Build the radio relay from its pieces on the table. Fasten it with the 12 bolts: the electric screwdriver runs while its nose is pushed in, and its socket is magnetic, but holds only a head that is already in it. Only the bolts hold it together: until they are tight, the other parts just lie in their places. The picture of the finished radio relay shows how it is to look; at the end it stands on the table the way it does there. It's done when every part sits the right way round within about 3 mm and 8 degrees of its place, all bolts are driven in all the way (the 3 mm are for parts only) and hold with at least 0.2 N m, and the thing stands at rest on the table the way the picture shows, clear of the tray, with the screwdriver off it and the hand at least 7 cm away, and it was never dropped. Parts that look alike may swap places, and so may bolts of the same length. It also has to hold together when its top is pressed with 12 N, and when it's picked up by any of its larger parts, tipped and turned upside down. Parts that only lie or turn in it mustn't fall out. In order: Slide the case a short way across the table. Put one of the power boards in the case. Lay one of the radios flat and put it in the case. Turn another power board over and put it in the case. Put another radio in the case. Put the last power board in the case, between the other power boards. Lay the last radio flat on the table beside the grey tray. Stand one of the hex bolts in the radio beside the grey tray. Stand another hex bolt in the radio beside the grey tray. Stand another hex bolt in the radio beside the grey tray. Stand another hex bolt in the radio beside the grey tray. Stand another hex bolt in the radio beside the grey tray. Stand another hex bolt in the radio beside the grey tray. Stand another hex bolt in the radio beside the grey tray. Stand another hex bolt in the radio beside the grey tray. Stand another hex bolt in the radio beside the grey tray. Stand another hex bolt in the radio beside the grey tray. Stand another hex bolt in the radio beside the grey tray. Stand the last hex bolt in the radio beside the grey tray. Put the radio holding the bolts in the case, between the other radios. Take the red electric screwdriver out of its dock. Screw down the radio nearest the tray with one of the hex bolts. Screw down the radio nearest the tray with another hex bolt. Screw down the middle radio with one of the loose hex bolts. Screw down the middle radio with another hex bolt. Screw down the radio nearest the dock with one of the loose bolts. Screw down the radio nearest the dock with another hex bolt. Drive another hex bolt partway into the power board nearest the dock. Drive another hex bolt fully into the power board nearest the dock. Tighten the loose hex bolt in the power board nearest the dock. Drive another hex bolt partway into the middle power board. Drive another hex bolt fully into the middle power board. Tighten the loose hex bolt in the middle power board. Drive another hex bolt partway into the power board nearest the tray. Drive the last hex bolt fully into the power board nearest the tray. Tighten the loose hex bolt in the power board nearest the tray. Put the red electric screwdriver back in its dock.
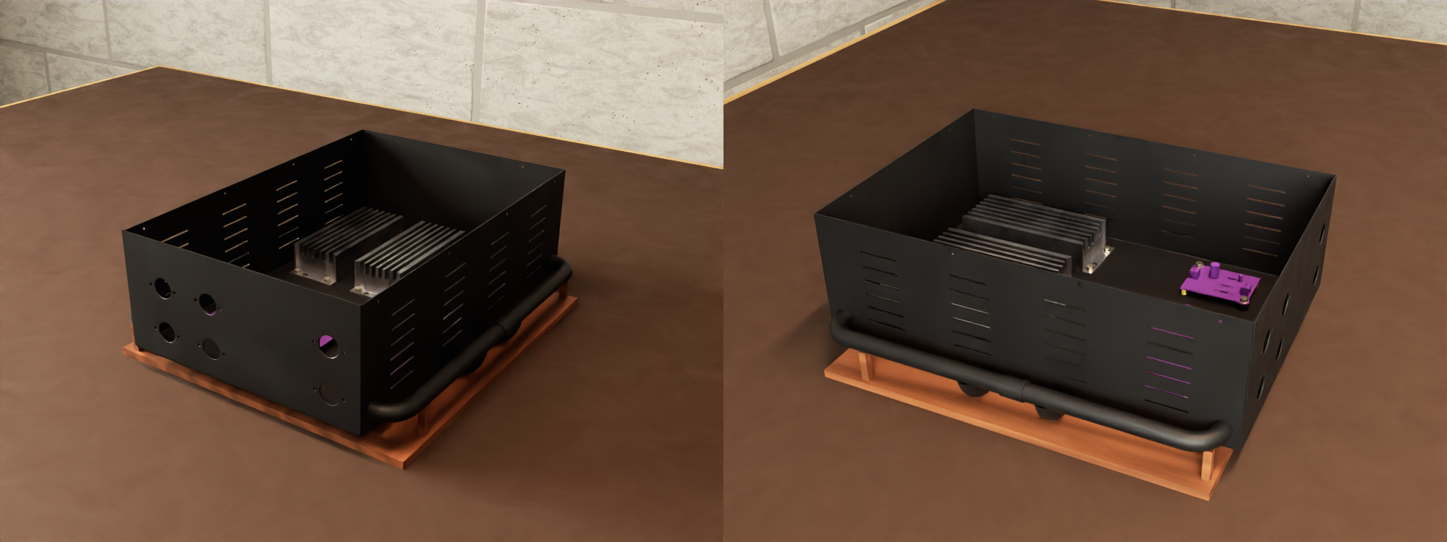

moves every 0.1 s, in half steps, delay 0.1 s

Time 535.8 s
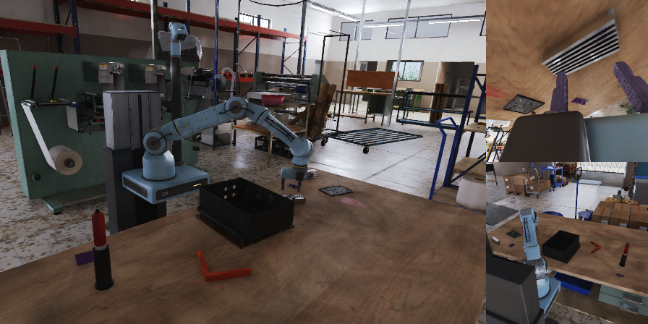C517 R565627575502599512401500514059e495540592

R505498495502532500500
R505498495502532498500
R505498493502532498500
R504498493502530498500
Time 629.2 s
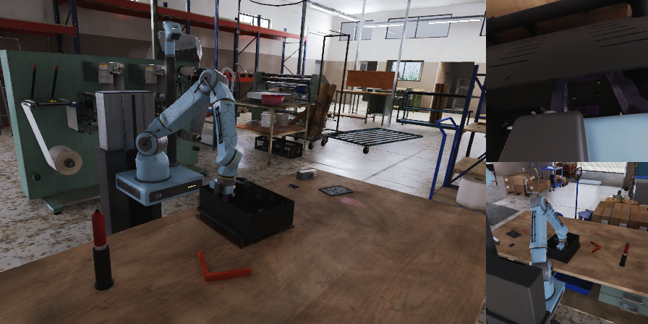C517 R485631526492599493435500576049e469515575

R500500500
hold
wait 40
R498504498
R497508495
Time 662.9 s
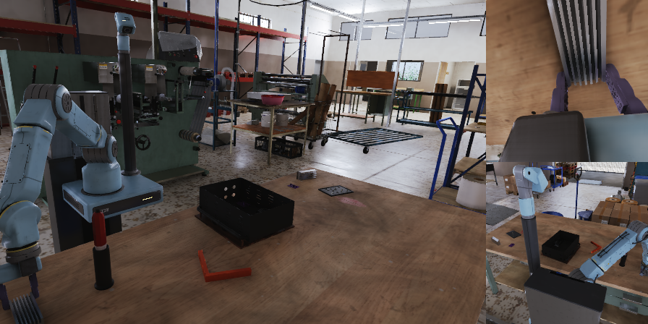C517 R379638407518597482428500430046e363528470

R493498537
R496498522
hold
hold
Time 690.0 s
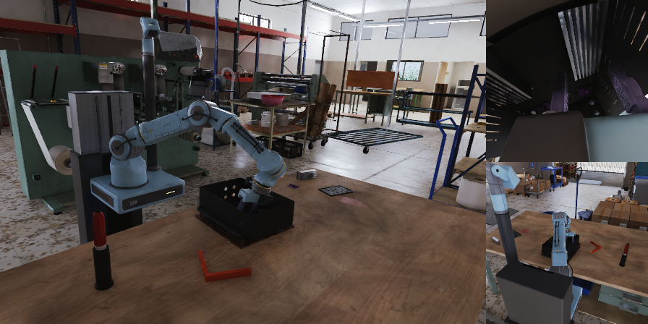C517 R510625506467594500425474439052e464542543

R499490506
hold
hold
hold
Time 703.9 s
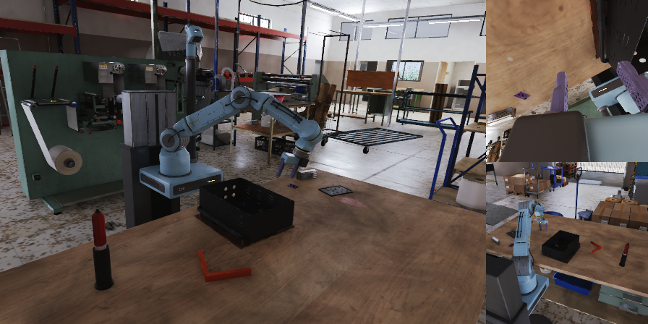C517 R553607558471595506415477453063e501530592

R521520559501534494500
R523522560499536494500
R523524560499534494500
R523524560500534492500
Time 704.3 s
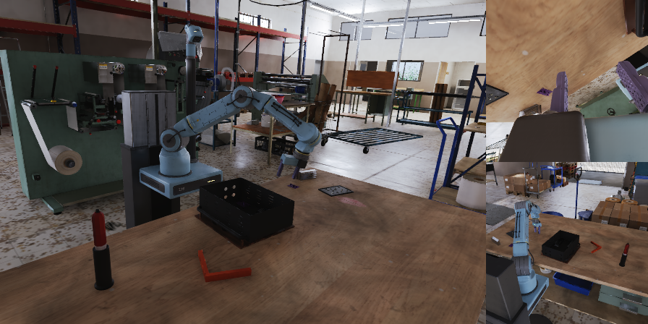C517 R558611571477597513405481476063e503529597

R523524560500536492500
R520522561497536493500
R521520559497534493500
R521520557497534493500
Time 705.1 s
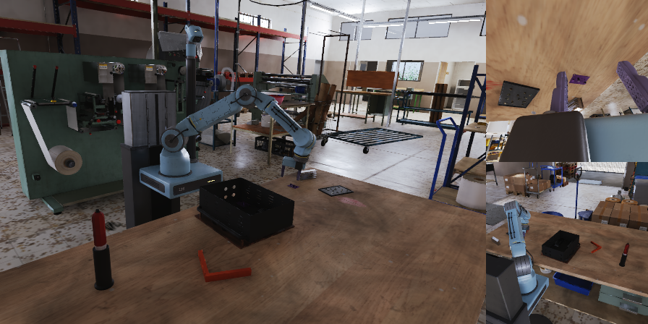C517 R568622597495599516405490529063e505529614

R521524559495534495500
R521524559495534495500
R519522557495536497500
R520520555495534497500
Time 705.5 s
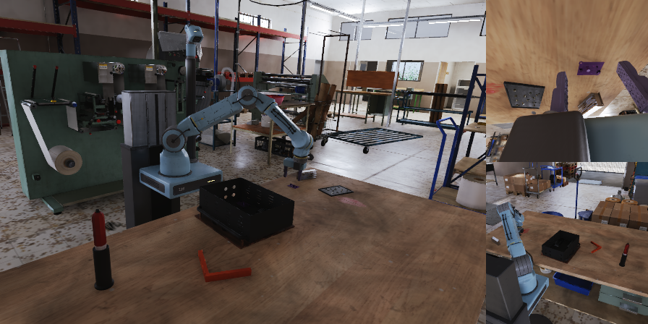C517 R572627610503599512416495554063e507531625

R518518553495530497500
R514516544495526497500
R510510531496518497500
R505506517498510498500
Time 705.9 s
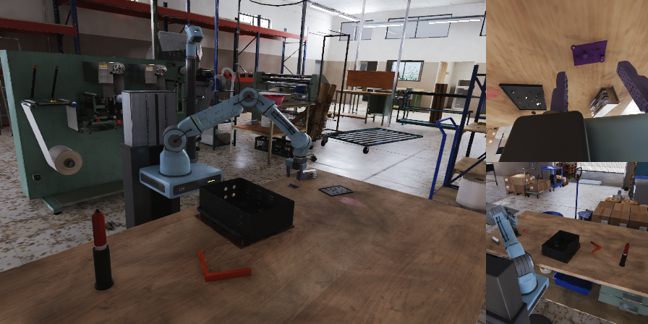C517 R576630620507599507430500571063e507535637

hold
R499500504
hold
hold
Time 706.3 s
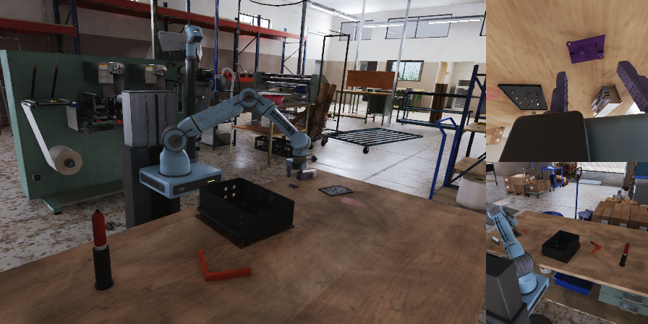C517 R576631622508599507432500573063e507535639

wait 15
R500500500500500500494
R500506500
R498514502
R497524504502502502504
R497534504
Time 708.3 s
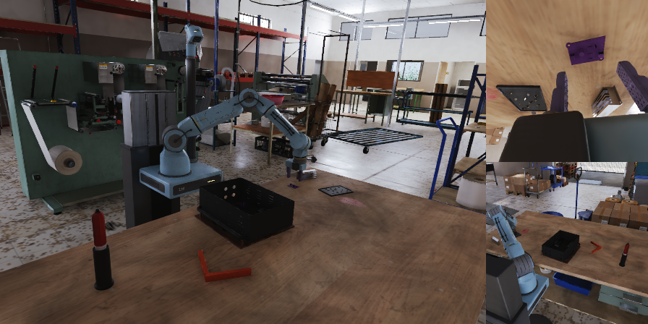C517 R576632622508599507432500573063e508536639

R498534502
R498528502
R500516502
R500512502
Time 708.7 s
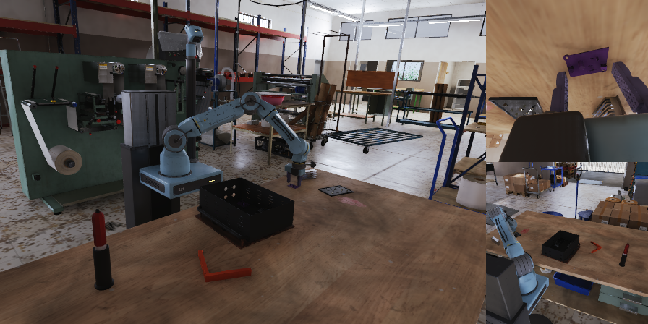C517 R576639623507599507433499574057e510540639

R500508502
R500504502500500500492
hold
hold
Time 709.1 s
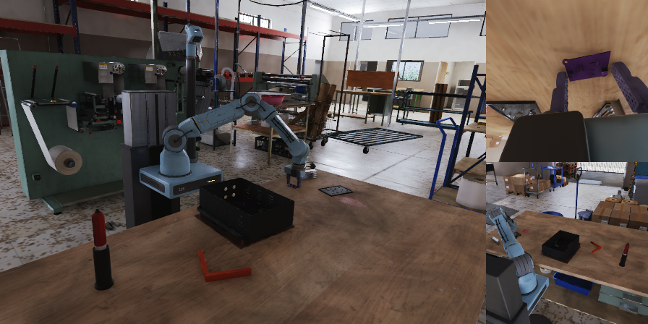C517 R576641623507599507433499574054e510541639

R500500498500500500496
hold
R500500500
hold
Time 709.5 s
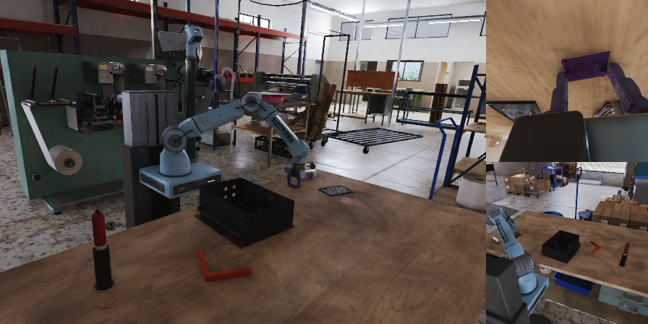C517 R575641623507599507433499574051e510541639

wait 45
R500496500
R500486500
R498472500
R498450500
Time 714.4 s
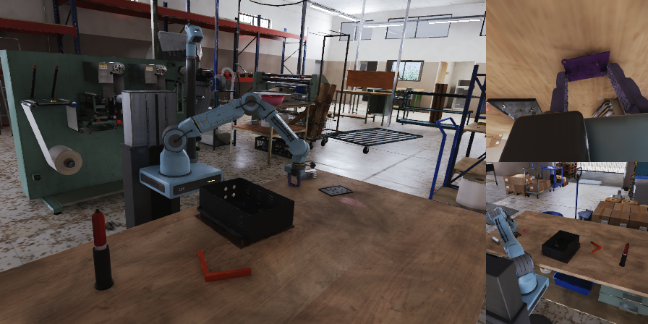C517 R575639623507599507433499574051e510540639

R493432493
R478426475
R462432458
R449454441
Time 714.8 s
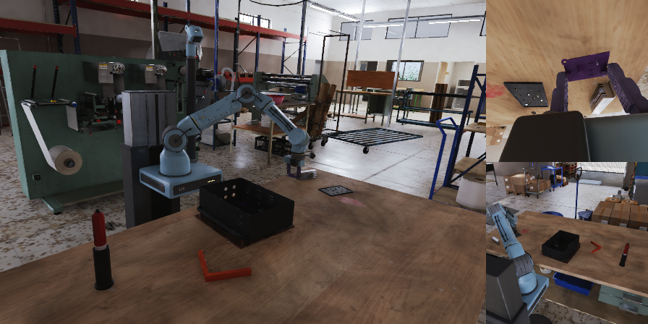C517 R572624619507599507432500574051e505531638

R444476432
R441484427
R440484431502502500500
R436484430
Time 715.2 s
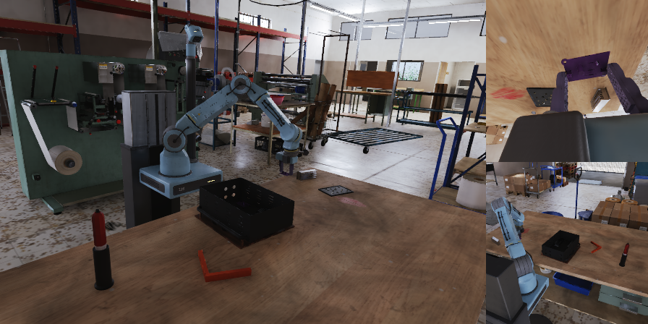C517 R560619605507599508433499574051e498520631

R436486430
R434484430
R436482430
R437482428502502502500
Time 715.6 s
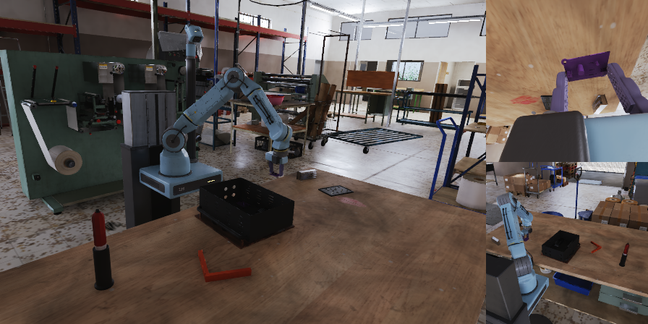C517 R546615589508599508433499574051e492512621

R435482426
R438484431
R438484433
R439484429
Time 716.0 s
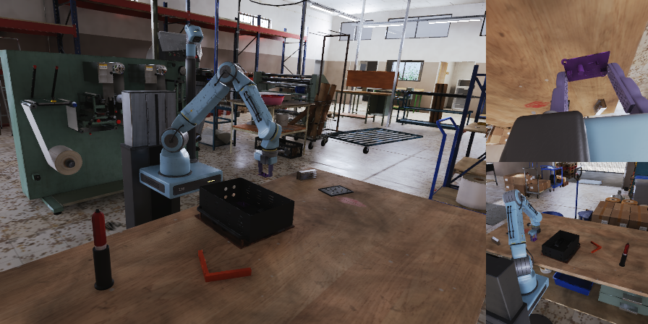C517 R532611574507599509434498575051e485506612

R435482426
R434484430502502500500
R433484427
R433484427
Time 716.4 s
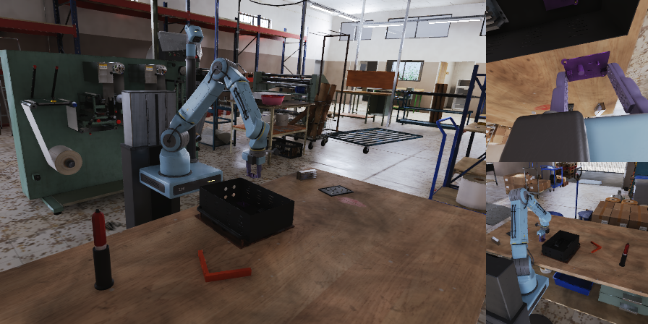C517 R517608558507599510434497575051e478502603

R436486432
R434488432500502500500
R438498434
R449532447
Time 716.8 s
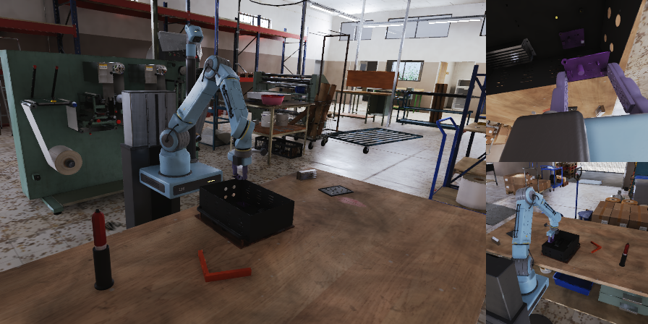C517 R503605543507599510435497576051e472500594

R464566458
R482584478
R493584493
R500574500500500500500
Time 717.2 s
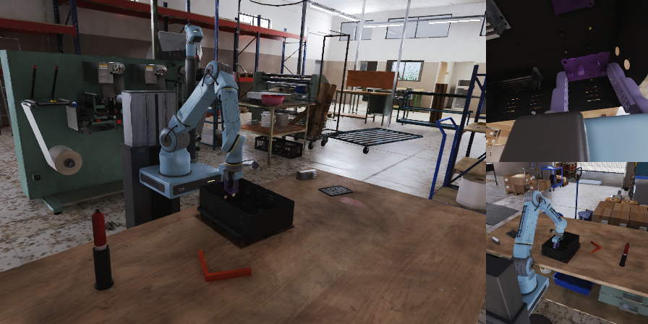C517 R496619536507599510435497576051e474506583

R502558500
R502540500
R500524500
hold
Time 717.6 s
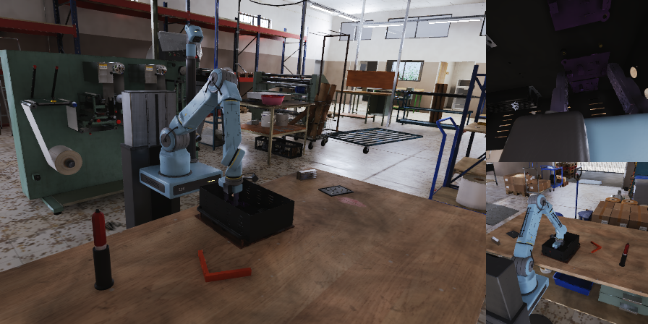C517 R497631535507599510435497576051e479513576

hold
R500500500
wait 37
R502506500500500502500
R504512501
R504514501500500502500
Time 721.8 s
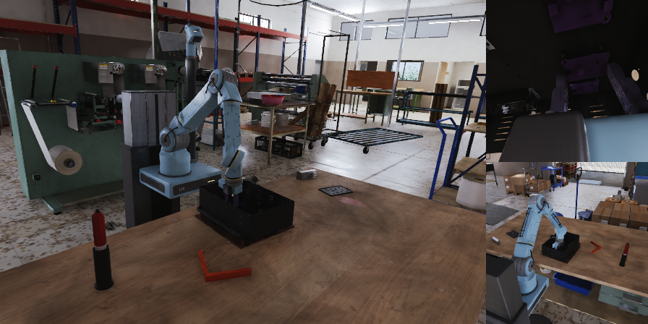C517 R497632536507599510435496576051e479515576

R502512500498500502500
R500510498
R500508500
hold
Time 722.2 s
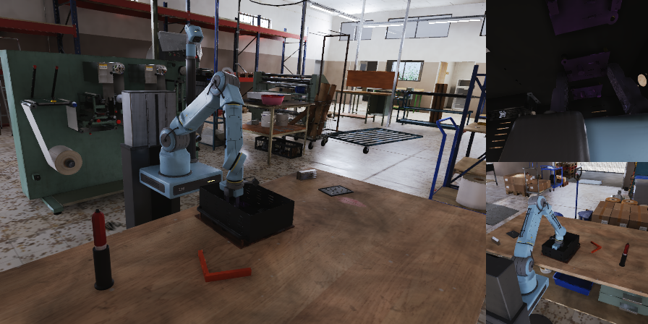C517 R497634536505599509435497576051e481516575

hold
hold
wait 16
R498500498500498500500
hold
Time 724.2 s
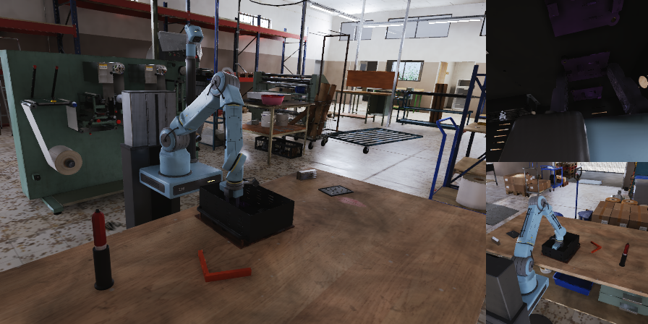C517 R497635536505599509435496576051e481517575

R500500500
hold
hold
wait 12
R500500500500500500515
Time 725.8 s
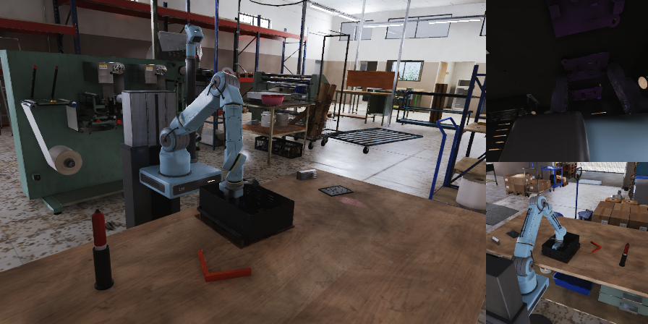C517 R497635536505599509434496575051e481517575

R500500500500500500506
hold
hold
hold
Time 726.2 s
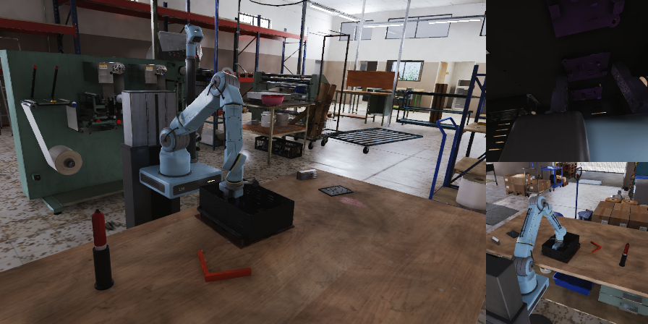C517 R497635536505599509434496575056e481517575

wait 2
R500494498
R502486498
R502474498
R500462500
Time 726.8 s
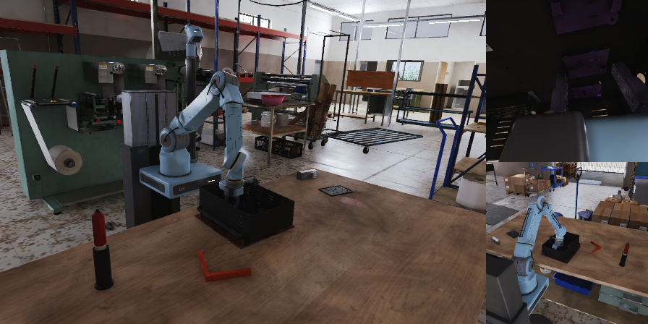C517 R497633535505599510434496575057e481516576

R500460500
R500472500
R502486500
hold
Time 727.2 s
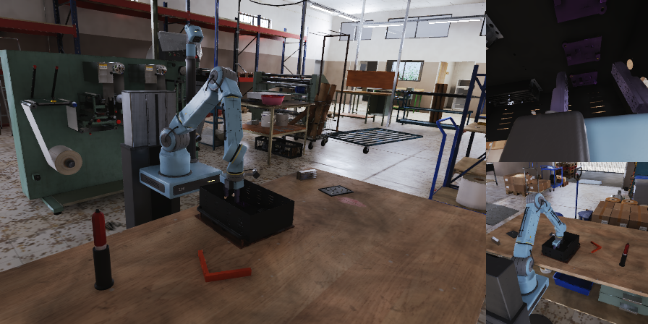C517 R497626535505599509434496575057e479512579

hold
hold
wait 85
R498490498
R498478498
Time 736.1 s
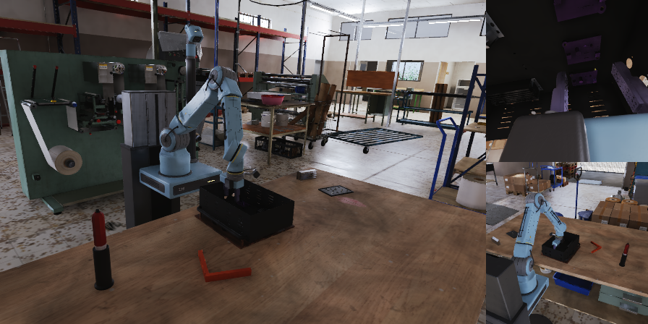C517 R497625535505599509434496575057e479511580

R500458500
R502438500
R502426500
R498426500
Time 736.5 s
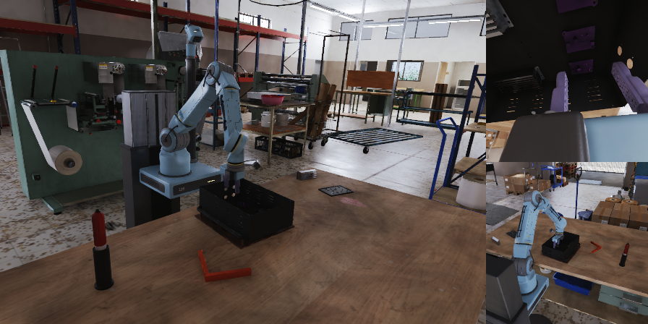C517 R498614535505599509434497575057e475507583

R498442500
R500464500
R500482500
R500494500
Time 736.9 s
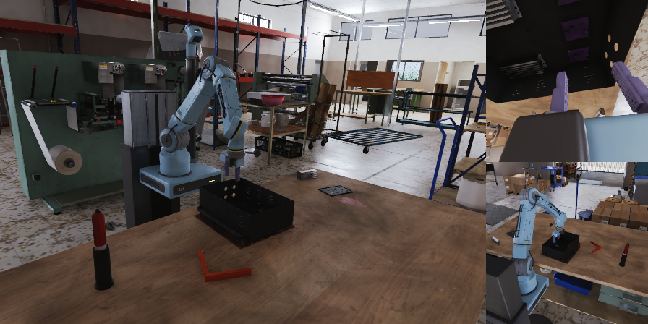C517 R497603535505599509434497575057e470501589

hold
hold
hold
hold
B500503500
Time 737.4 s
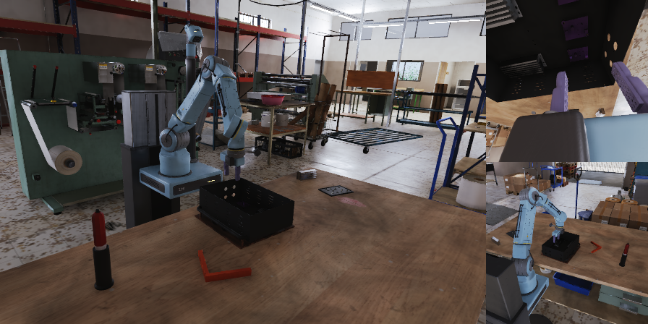C517 R497603535505599509434496575057e470501589

B500511500
B500522500
B500533500
B499543500
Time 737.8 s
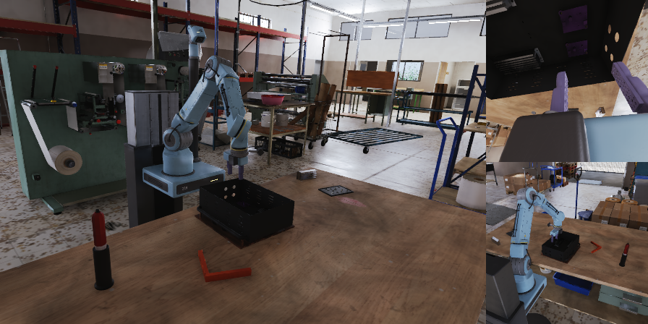C517 R502603539505599510434496575057e473501592

B499550500
B499557499
B499562499
B499564500
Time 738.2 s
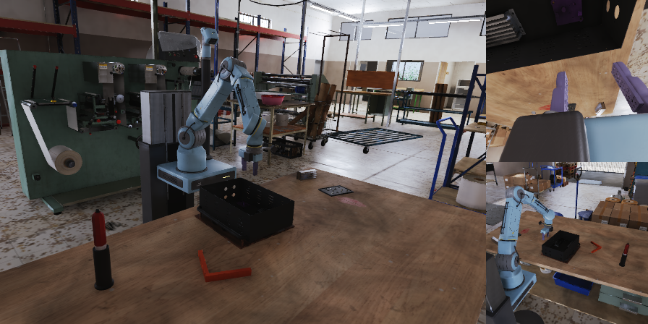C517 R517603556505599510434496575057e488501607

B499563500
B499562500
B499558500
B499553500
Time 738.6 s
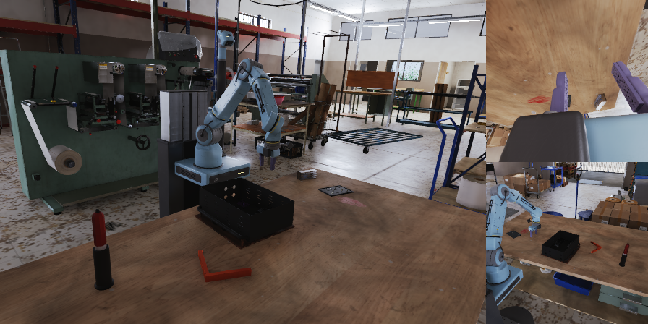C517 R537603576505599509434496575057e507501627

B499546499
B499538499
B500528500
B500518500
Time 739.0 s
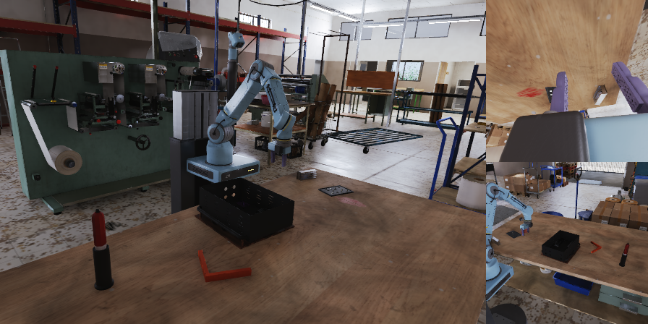C517 R550603590505599509434496575057e522501642

hold
hold
hold
hold
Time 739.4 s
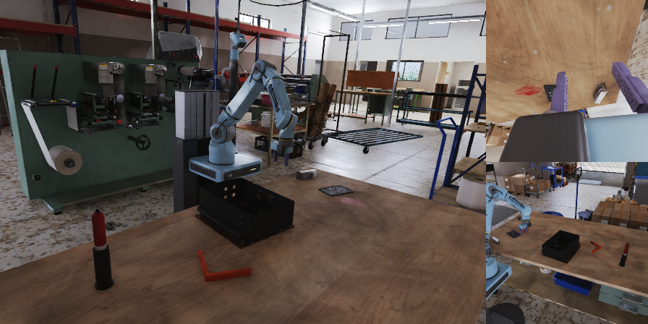C517 R552603591505599509434496575057e525501645

hold
hold
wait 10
R500500500500500500484
R501500504500496500500
